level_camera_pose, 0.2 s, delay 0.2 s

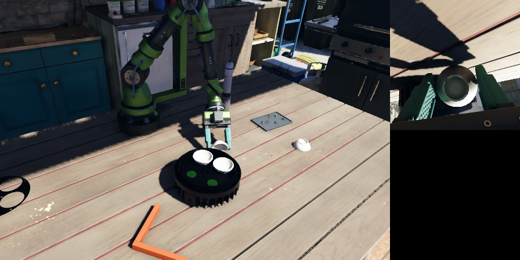R 102 564 758, 9 64 -76, 99 0 11, 59. Camera 590, 2 55 83, 100 -4 0
R526641439509564424599500511059

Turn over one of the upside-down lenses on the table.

R526641439509564424599500511076
